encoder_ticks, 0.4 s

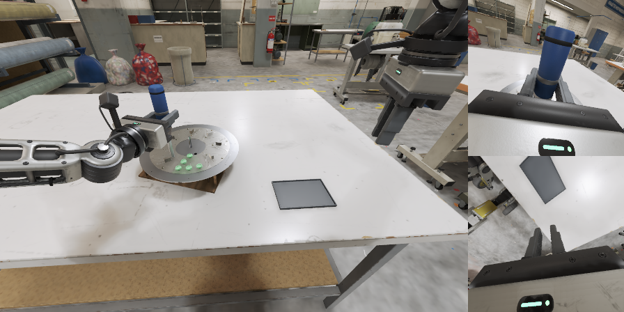R joints 110 62 -84 104 -74 111 -23, 399 -301 217, -1 0 -100, 93 -38 -1, 18. L joints 101 50 -119 113 -25 -46 -59, 591 137 183, 93 -36 -1, -36 -93 1, 34. Torso joints 271. Base. Head -4 38. Camera 126 -6 397, 78 -6 -62, -7 -100 0
3299,2755,1092,3227,1203,3306,1786,18,3192,2612,694,3335,1766,1530,1380,34,271,0,0,2048,2001,2481

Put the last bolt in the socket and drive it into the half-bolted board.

3299,2755,1092,3228,1202,3306,1786,18,3187,2616,695,3336,1757,1527,1382,0,271,0,0,2048,2001,2481
